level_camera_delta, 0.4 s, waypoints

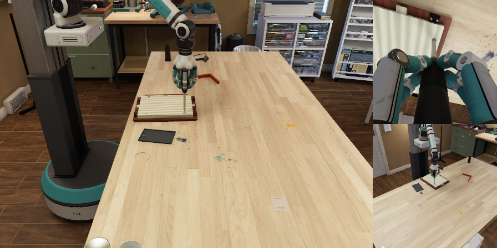R -9 570 1293, -2 100 -1, -59 -2 -80, 24, tips 0 -22 146, 19 -8 146, 11 15 146, -12 16 146, -21 -8 146. Base. Camera 1505, 0 52 86, 100 0 0

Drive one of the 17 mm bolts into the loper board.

R500508500499498500486t501528481i469508480m478470472r522467467l536509474 B500499500
